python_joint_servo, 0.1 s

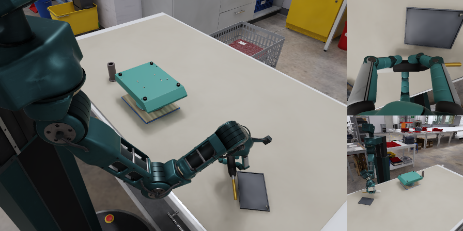R joints -28 28 108 35 -97 147, 458 290 81, 5 15 -99, -21 -96 -15, 25, tips 0 -17 146, 14 8 146, -26 15 151. Torso joints 546. Base. Camera 450 -329 813, -25 70 -67, 94 33 1
arm.servo_j([-0.491, 0.486, 1.887, 0.604, -1.694, 2.567])
arm.gripper.move(0.025)
arm.move_thumb(0.000, -0.017, 0.146)
arm.move_index(0.014, 0.008, 0.146)
arm.move_middle(-0.026, 0.015, 0.151)
torso.move(0.546)
base.move(0.000, 0.000, 0.000)

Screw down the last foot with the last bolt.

arm.servo_j([-0.453, 0.489, 1.856, 0.704, -1.645, 2.488])
arm.gripper.move(0.010)
arm.move_thumb(0.000, -0.004, 0.139)
arm.move_index(-0.007, -0.004, 0.132)
arm.move_middle(0.009, -0.005, 0.128)
